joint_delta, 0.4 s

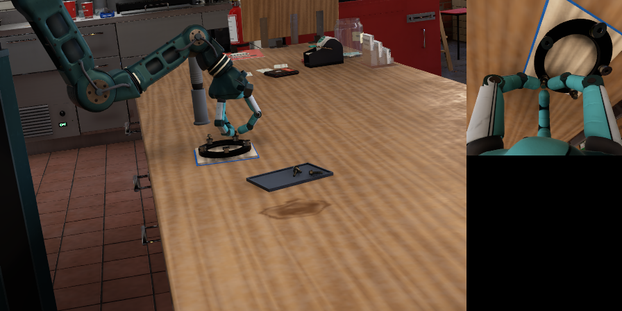R joints -49 14 99 -19 -77 -152, 387 306 793, 0 1 -100, -94 -33 0, 15, tips 0 -16 136, 13 8 136, -14 8 136. Torso joints 647. Base. Camera 995 -1219 1194, -36 89 -27, 93 35 -11

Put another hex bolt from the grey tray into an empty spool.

R500503506501492497503t500499500i501501500m499501500 B500500500
